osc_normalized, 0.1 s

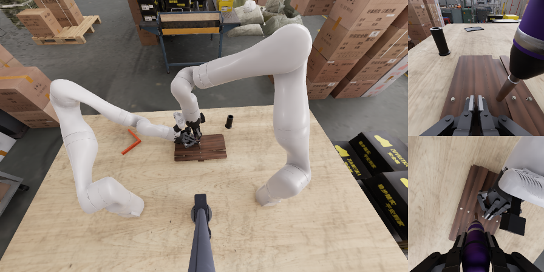R 356 1 182, 0 -10 -99, 94 34 -4, 33. L 397 9 44, 0 -83 -56, -100 0 0, 6. Camera -89 -5 814, 56 -4 -83, -7 -100 0

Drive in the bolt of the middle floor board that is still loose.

[-0.002, -0.027, -0.005, 0.042, 0.002, 0.001, 0.46, 0.000, 0.000, 0.000, 0.000, 0.000, 0.000, 0.82]
